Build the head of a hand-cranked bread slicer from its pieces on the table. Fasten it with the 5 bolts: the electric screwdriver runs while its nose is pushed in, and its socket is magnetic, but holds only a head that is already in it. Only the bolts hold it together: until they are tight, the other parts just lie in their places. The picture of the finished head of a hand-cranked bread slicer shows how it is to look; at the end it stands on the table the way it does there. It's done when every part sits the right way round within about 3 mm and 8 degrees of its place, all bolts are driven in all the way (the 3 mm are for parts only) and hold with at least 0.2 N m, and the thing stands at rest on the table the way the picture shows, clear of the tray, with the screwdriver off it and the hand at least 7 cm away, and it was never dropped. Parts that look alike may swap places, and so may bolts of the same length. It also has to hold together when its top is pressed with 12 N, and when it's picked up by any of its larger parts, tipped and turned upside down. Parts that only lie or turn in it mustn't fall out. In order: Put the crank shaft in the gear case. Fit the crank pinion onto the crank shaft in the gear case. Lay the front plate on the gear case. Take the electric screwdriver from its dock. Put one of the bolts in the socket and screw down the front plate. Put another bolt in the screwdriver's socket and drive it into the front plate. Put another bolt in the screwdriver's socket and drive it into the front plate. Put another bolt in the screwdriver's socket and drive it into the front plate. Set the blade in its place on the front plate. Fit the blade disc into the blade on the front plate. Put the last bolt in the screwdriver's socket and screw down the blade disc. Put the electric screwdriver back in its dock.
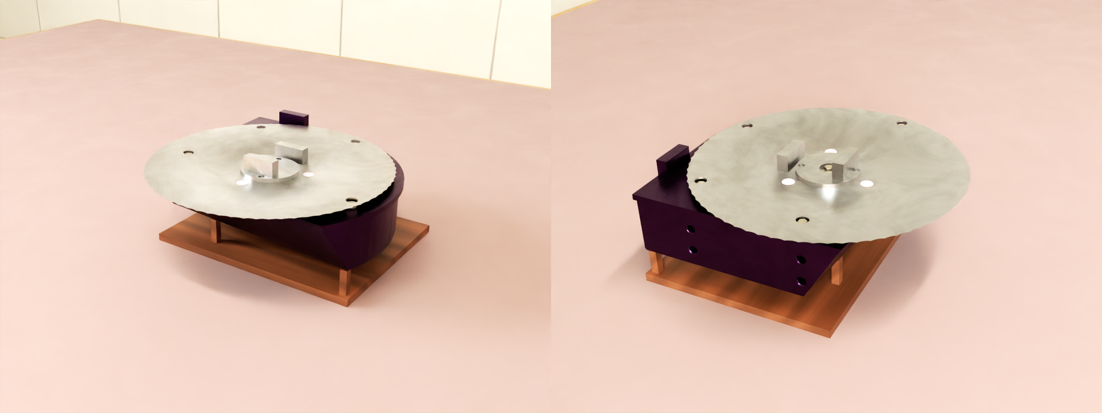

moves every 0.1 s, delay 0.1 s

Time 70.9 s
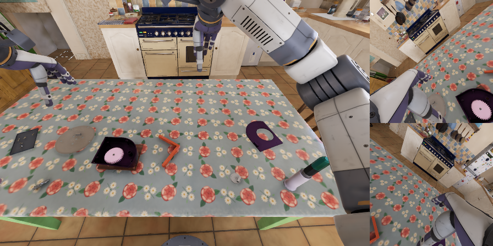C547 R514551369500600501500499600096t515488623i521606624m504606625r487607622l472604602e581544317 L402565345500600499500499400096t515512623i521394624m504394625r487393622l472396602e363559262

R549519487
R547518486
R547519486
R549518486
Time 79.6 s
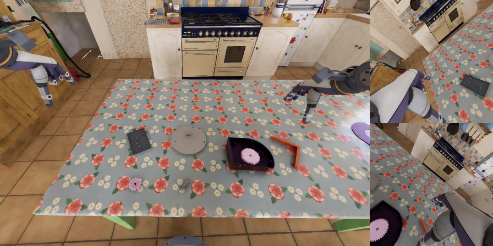C547 R597582345500600500500500600096t515488623i521606624m504606625r487607622l472604602e640558254 L402565345500600499500499400072t515512623i516395624m506457574r490460566l478461560e363560262

L522517493500515500500
L531525489500521500500
L537529486500525500500
L539531483500526500500
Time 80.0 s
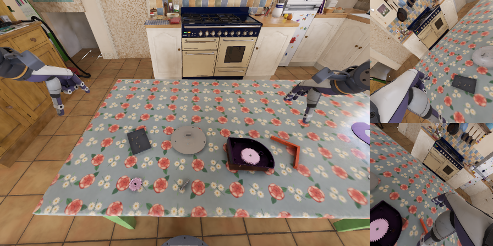C547 R597582345500600500500500600096t515488623i521606624m504606625r487607622l472604602e640558254 L413573342499600499476499403072t515512623i516395624m506457574r490460566l478461560e363561260

L540533482500527499500
L539532484500526499500
L539532486500527499500t500492502i500507502
L539533486500527500500t500488501i500511501
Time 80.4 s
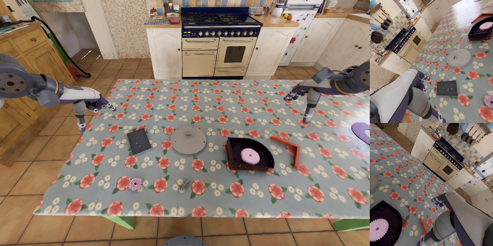C547 R597582345500600500500500600096t515488623i521606624m504606625r487607622l472604602e640558254 L429587335499600500441499419072t515512623i516395624m506457574r490460566l478461560e363565258

L540535485499527500500t500488501i500512501
L539535485499526499500t500490498i500512495
L537535485500526499500t500491493i500512488
L537534486500527500500t500488486i500513483
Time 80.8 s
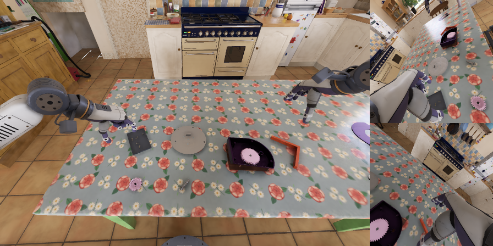C547 R597582345500600500500500600096t515488623i521606624m504606625r487607622l472604602e640558254 L446601329499600499414499448048t515497624i516412623m506457574r490460566l478461560e366573264

L538533486500527500500t501489484i501510487
L540534485500527499500t501488488i501510493e521524523
L540534483500526500500t501488494i501510498
L540533481500526500500t500490498i501512500
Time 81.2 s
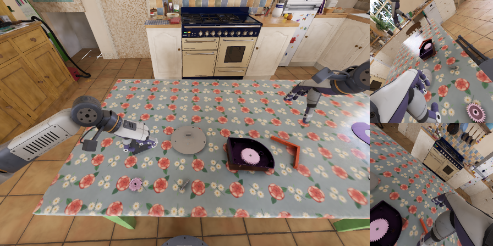C547 R597582345500600500500500600096t515488623i521606624m504606625r487607622l472604602e640558254 L462616322500600499401499486026t516482607i517426608m506457574r490460566l478461560e374584273

L539531482500527500500t501490499i501510500
L539532483500527499500t501493500i501505500
L538533485500526500500i501503500
L539534484500527500500t500499500
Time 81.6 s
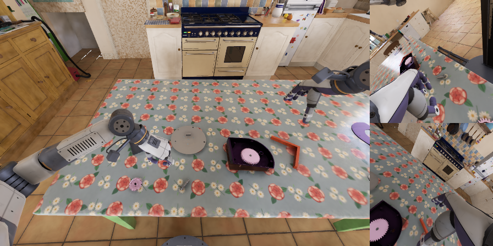C547 R597582345500600500500500600096t515488623i521606624m504606625r487607622l472604602e640558254 L479630315500600500403500525009t517471606i518437608m506457574r490460566l478461560e386594283

L538533484500526500500t500499498i501508497m500500499r500499499l501500499
L535531485500524500500t500490495i502515493m500500497r500500497l501500497
L530528487500521499500t502485492i503517490r500500497
L519523493500513499500t500504502i499494503m500500499r500500499l500500499
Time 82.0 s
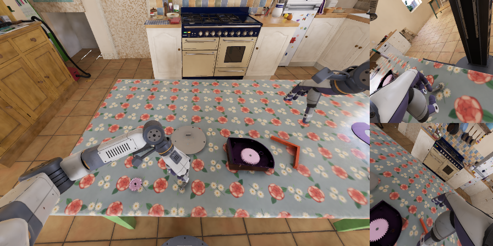C547 R597582345500600500500500600096t515488623i521606624m504606625r487607622l472604602e640558254 L494643309499600500419500558000t518465604i520447604m506457572r490460564l479461558e403603291

L508518497500505500500t500505503m500500502r500500502l500500502
Ll500500502
L500503500t500501501m500500502r500500502
Lt500500501
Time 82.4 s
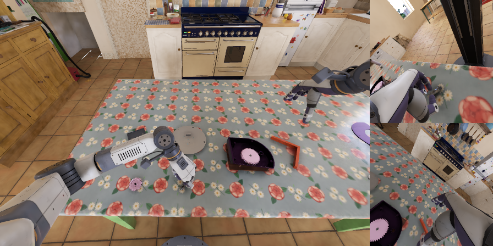C547 R597582345500600500500500600096t515488623i521606624m504606625r487607622l472604602e640558254 L498649307499600500424500565005t518467605i518439608m506457573r490460565l479461559e409606292

L500500500
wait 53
Lt500501500i500499500
L502502500t500503500i500497500
L506506499501501500500t500502500i500499500
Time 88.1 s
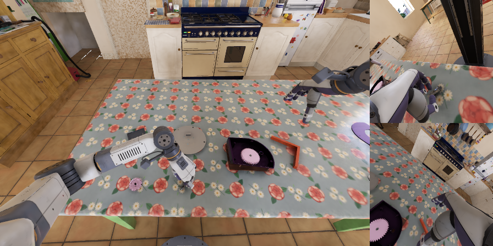C547 R597582345500600500500500600096t515488623i521606624m504606625r487607622l472604602e640558254 L498649307500600500424500564005t518468606i518438608m506457574r490460566l479461559e409606292

L508508498t500503500i500497500
L507509499500500499500
L503509500
L500508500
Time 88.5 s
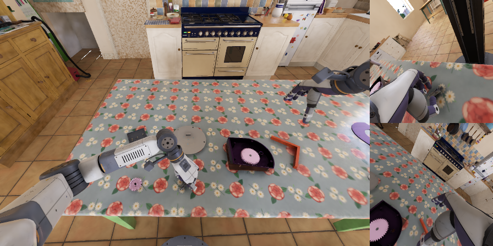C547 R597582345500600500500500600096t515488623i521606624m504606625r487607622l472604602e640558254 L501653307500600500424500565010t518471606i518435608m506457574r490460566l479461559e411608292

L499507501
L500507501
L501505500
hold
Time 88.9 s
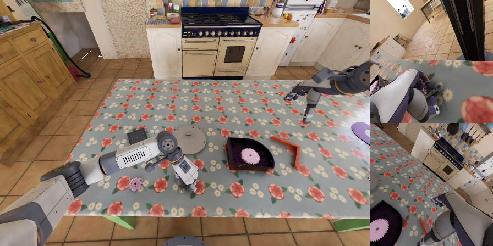C547 R597582345500600500500500600096t515488623i521606624m504606625r487607622l472604602e640558254 L501656307500600500424500565011t518471606i518434608m506457574r490460566l479461559e411609291

L500501500
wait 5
L500501500
hold
L500502500
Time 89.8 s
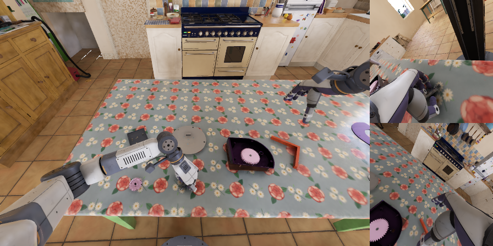C547 R597582345500600500500500600096t515488623i521606624m504606625r487607622l472604602e640558254 L501656307500600500424500565011t518471606i518434608m506457574r490460566l479461559e412609291

Li499501500
L500502500t500496500i500505500
Lt500498499i500502499
Lt500495498i500504498m500500497r500500498l500499498
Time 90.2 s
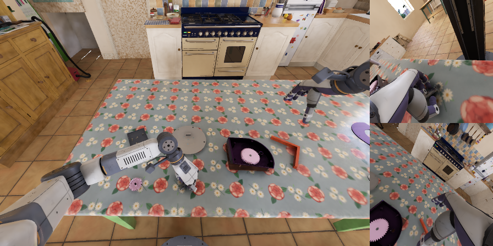C547 R597582345500600500500500600096t515488623i521606624m504606625r487607622l472604602e640558254 L501657307501600500424500565008t518470606i518436607m506457574r490460566l479461559e412609291

L499501500t500495498i501505498r500500497l501500497
Lm500500497
Lm500500497r500500497l501499498
L500500500t500497500i500502500m500500497r500500497l501500498
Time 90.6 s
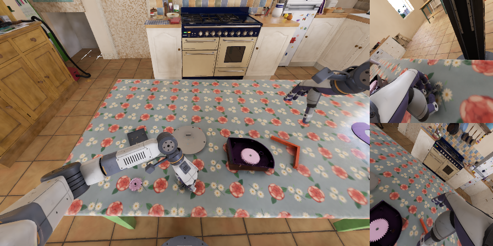C547 R597582345500600500500500600096t515488623i521606624m504606625r487607622l472604602e640558254 L501657307500600500424500565001t518465605i519440606m506457570r490460563l479461557e412609291

L500501500i500503500m500500497l500500498
Lt500497499m500500497r500500497l500500498
L500502500t501496499i501504499m500500497l500500498
Lm500500497r500499497l500499498
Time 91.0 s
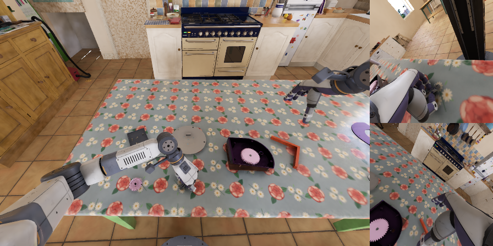C547 R597582345500600500500500600096t515488623i521606624m504606625r487607622l472604602e640558254 L501657307500600500424500565000t518464605i518441606m506457566r490460560l479460554e412609291

Ll500499498
L500501500m500499498
Li500504499r499499499l500499499
Lm500499499l500499499
Lt500496498m500499499r500499499
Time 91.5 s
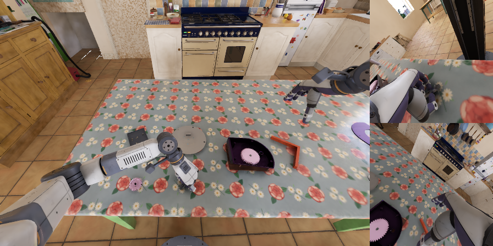C547 R597582345500600500500500600096t515488623i521606624m504606625r487607622l472604602e640558254 L501657307500600500424500565000t518464605i519441606m506456563r490459557l478459552e412609291

Lr500499499
Lr500498499e504509493
hold
Li501504499
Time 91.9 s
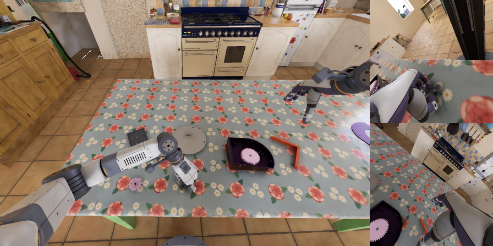C547 R597582345500600500500500600096t515488623i521606624m504606625r487607622l472604602e640558254 L501657307501600500424501565000t518464605i519442606m506455562r490457556l478458551e412611290

hold
hold
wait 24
Li500504498
hold
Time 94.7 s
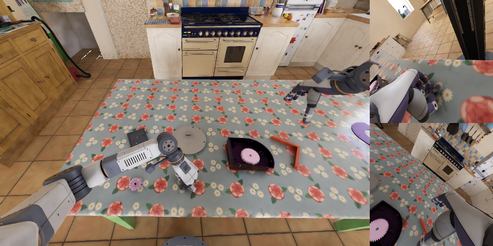C547 R597582345500600500500500600096t515488623i521606624m504606625r487607622l472604602e640558254 L501657307500600500424500565001t518464605i519442607m506455562r490457556l478458551e413612289

hold
Lt501495499
hold
hold
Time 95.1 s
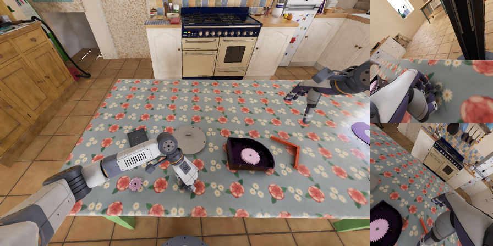C547 R597582345500600500500500600096t515488623i521606624m504606625r487607622l472604602e640558254 L501657307500600500424500565001t518464605i519442606m506455562r490457556l478458551e413612289

hold
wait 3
Ri501500500r500487501l500497502
Ri502500500m501500500r500460494l502476507
Rm502500500r502439468l506444494
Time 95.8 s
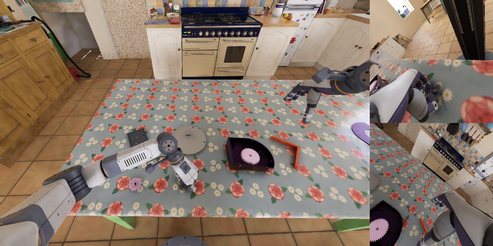C547 R597582345500600500500500600096t515488623i521606624m504606625r488604622l472604603e640558254 L501657307500600500424500565000t518464606i519442606m506455562r490457556l478458551e413612289

Ri502500500m502500500r503448451l507439465
Rr502475452l504461454
Rr501495473l502490464
Rl500500488
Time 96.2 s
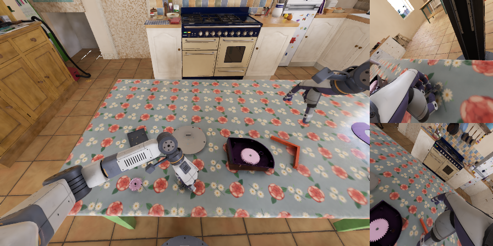C547 R597582345500600500500500600096t515488623i524605624m506606625r490540576l479538575e640558254 L501657307500600500424500565000t518464606i519442606m506455562r490457556l478458551e413612289

Rl501500498 Lt501495498
Rl501500498
Rl501500498
hold
Rl500500499
hold
R497501500500500501500 L500500501t501493497i501506498m500500501
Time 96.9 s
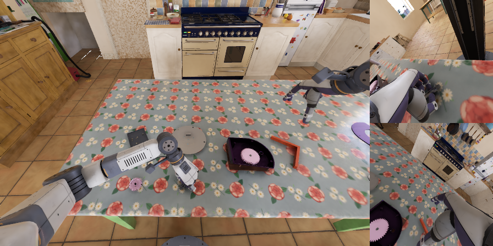C547 R597582345500600500500500600096t515488623i524605624m506606625r490540566l479538561e640558254 L501657307500600500424500565000t518464605i519442606m506455562r490457556l478458551e413612289

R486505498501499505500l500501499 L499495501t501489495i502509496
R474510497503498510500t500502501i500499501m500498500 L499488501t501489494i502510495
R462515498504497514500 L500481501t501489494
R455518500505496516500t500504501i500493501m500495500 L502477502500496502500i502511494m500500499
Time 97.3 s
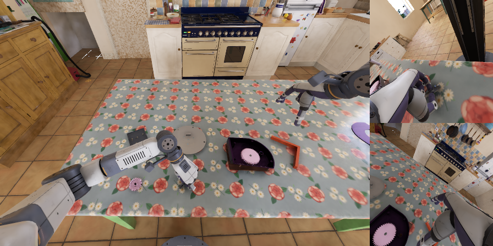C547 R589585345490599503498497600096t515489623i524605624m506605625r490540566l479539560e640558253 L501654307500600500424500565000t518463605i519442607m506455563r490457556l478458551e412611290

R454520501505496517500t500506501i500495501m500495500 L502478508499487505500
R454521500504496518500t500512501i500491500m500488500 L501481513498478507500
R453520498504496519500t500506500m500490500 L501485516497472508500
R451518497504496519500t500511500m500489500 L501487518497470508500
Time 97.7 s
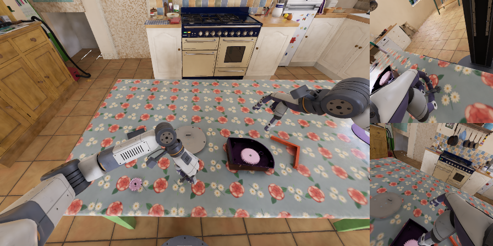C547 R569593345466594507494490599082t515498625i524594627m506596625r490540566l479539560e639561253 L501645311493600497412495546000t517463605i522442607m506455562r490457556l478458551e412608292

R450518498504496518500t500510500i500494499m500490500 L502488518496469508500t503489495
R451519499503496518500t500512500i500491499m500488500 L501489519494468508500
R452520499503496519500t500511500i500490500m500488500 L500489520493468508500
R453519499503497519500t500510500i500489500m500489500e489529514 L498488520493469507500
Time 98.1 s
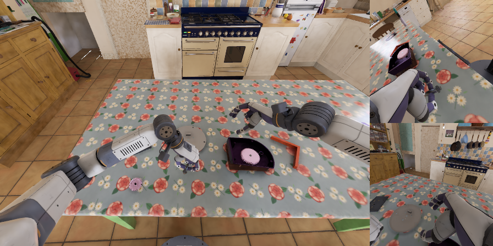C547 R547600344442581509491483598059t515510625i524585625m506582625r490540566l479539560e637569257 L501640318485598485401485503000t517463605i522442607m506455562r490457556l478458551e413606294

R452520497503497518500t500509500i500489500m500495500 L498488520492469506500
R452521497502496518500t500502500i500495500m500496500 L498489520491469505500
R454523498502496518500t500502500i500496500 L498488520491469504500t503489494
R458522500502497516500t500502500m500498500 L497488519491469503500
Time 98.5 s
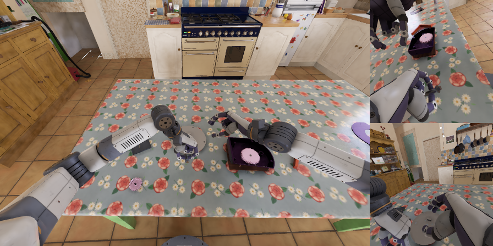C547 R526608343422562507491478597042t515518625i524575626m506574625r490540566l479539560e631584263 L500635326488593466411475462000t518463605i522442607m506455562r490457556l478458551e414605297

R467516500501498512500t500510498i500494499m500495499r500500498l500500498 L496488521491468501500
R478509500501499507500t500502500i500499500m501500500r500500499l501500500 L496489520491469500500
R489504499i500501500m500501500 L496489520490468499500
R497501499500500501500r500500501l500500501 L496490519490469498500t503489494
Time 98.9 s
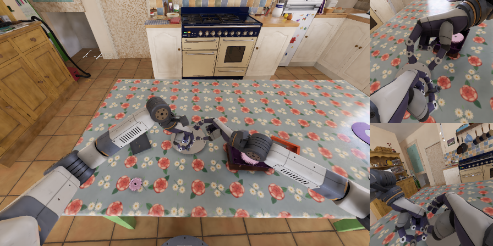C547 R513614343413549506492475596033t515523624i524571625m506571625r490540565l479539559e622599265 L499630334506588452437466430000t518463605i522442607m506455562r490457556l478458551e415604297

Rt500498500m500501500 L497490517491470498500
L497491514493474498500
L498492510494480497500
L498495507496487498500
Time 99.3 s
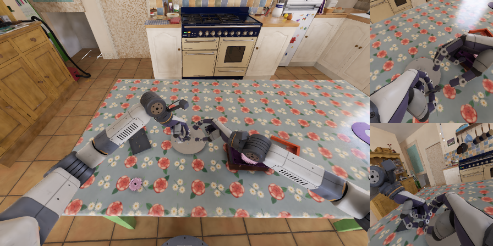C547 R513614343413549506492475596038t515521624i524573625m506573625r490540566l478539560e621600265 L499625341530581449468458415000t518463605i522442607m506455562r490457556l478458551e414605297

L499498503499494499500i499511493
L500499501500498500500t504489494
hold
Lt503489495
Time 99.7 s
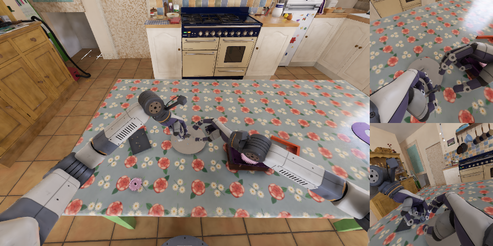C547 R513614343413549506492475596038t515520624i524573625m506573625r490540566l478539560e621600265 L499624342535579450475457414000t519463605i521442607m506455562r490457556l478458551e414605296

Li500511494
hold
hold
Li499511493
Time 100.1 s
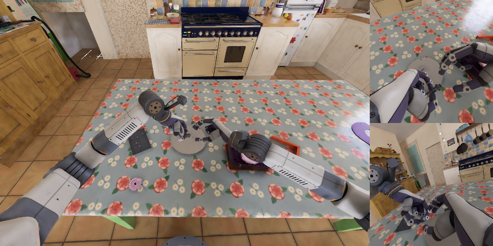C547 R513614343413549506492475596038t515520624i524573625m506573625r490540566l478539560e621600265 L499624342535579450474456414000t520463606i522442607m506455562r490457556l478458551e414605296

hold
hold
hold
Li501511494
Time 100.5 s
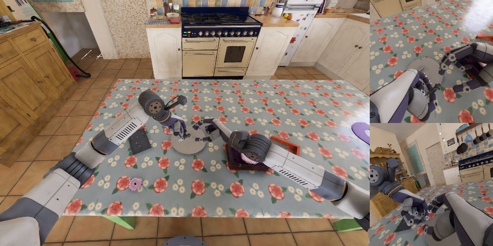C547 R513614343413549506492475596038t515520624i524573625m506573625r490540566l478539560e621600265 L499624342535579450474457414000t520463606i520442607m506455562r490457556l478458551e414605296

hold
hold
Li500511493
hold
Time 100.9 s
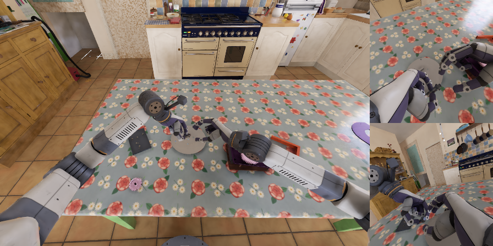C547 R513614343413549506492475596038t515520624i524573625m506573625r490540566l478539560e621600265 L499624342535579450474457414000t520463606i521442607m506455562r490457556l478458551e414605296

hold
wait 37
Lt501489494
hold
hold
